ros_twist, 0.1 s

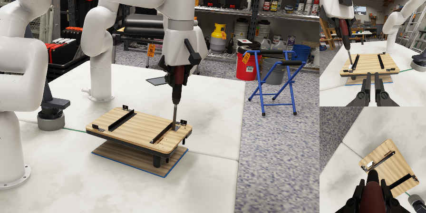R 488 -48 278, 3 -2 -100, -77 -64 -1, 34. L 419 172 203, -26 -95 -18, -97 26 0, 8. Camera 670 -1010 610, -22 89 -40, 96 26 5

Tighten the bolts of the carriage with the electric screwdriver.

right_twist: {linear: {x: 0.000, y: -0.001, z: -0.008}, angular: {x: 0.00, y: 0.00, z: 0.00}}
right_gripper: {position: 0.000}
left_twist: {linear: {x: 0.000, y: 0.000, z: 0.000}, angular: {x: 0.00, y: 0.00, z: 0.00}}
left_gripper: {position: 0.009}
